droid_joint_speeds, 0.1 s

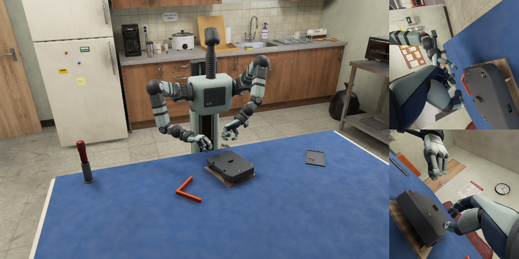R joints 127 36 -6 118 -65 15 -85, 522 -170 864, 53 45 -72, 55 46 69, 18, tips 13 24 105, 20 55 105, 5 54 106, -8 34 56. L joints 138 3 19 112 -32 10 -115, 513 -47 890, 73 -27 -63, 34 94 0, 9, tips 14 -24 90, 15 -55 92, 5 -36 62, -9 -34 55. Torso joints 599. Base. Camera 1746 -552 1615, -87 22 -44, 26 96 -3

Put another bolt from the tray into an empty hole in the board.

[-0.05, -0.02, 0.04, -0.09, 0.03, 0.00, 0.08, 0.77, 0.000, 0.000, 0.000, 0.000, 0.000, 0.000, 0.000, 0.000, 0.000, 0.000, 0.000, 0.000, -0.06, -0.01, -0.01, -0.09, 0.00, -0.05, 0.02, 0.89, 0.000, 0.000, 0.000, 0.000, 0.000, 0.000, 0.000, 0.000, 0.000, 0.000, 0.000, 0.000, 0.000, 0.046, 0.000, 0.00]
